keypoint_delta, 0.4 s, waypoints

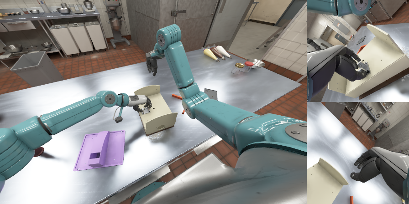R -5 314 507, 0 100 0, -45 0 89, 25, tips 15 27 124, 21 67 125, 4 67 125. L -49 454 358, 22 95 22, -86 29 -41, 27, tips 15 -23 124, 22 -74 126, 4 -56 119. Base. Head -27 48. Camera 559, 0 75 67, 100 0 0

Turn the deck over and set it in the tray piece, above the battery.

R500500500502500496498500504t500500500m500500500 L500501500469510484532489514t500514500i500488500m500466506 B500500500 E500499
